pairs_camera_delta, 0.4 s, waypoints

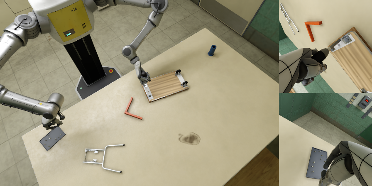R -517 208 1076, 11 50 86, -88 45 -15, 0, tips 18 40 122, 19 62 124, 7 47 80, -11 43 71. L 87 -112 1177, 94 29 18, 30 -95 -6, 0, tips 25 -81 121, 25 -83 100, 6 -54 88, -12 -41 78. Base. Camera 1894, -5 -47 -88

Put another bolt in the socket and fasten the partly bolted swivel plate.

R: position x=-89 y=+58 z=-1 rotation rx=-2.4 ry=-12.7 rz=-25.4 thumb thumb_x=+0 thumb_y=+0 thumb_z=+0 index index_x=-1 index_y=+0 index_z=+0 middle middle_x=+0 middle_y=+0 middle_z=+0 ring ring_x=+0 ring_y=+0 ring_z=+0 | L: position x=-1 y=+0 z=-1 rotation rx=+0.0 ry=-0.2 rz=+0.1 thumb thumb_x=+4 thumb_y=-14 thumb_z=-11 index index_x=+0 index_y=+5 index_z=-1 middle middle_x=+0 middle_y=+0 middle_z=-4 ring ring_x=+0 ring_y=-1 ring_z=-5 | base forward=+0 left=+0 turn_left=+0.0
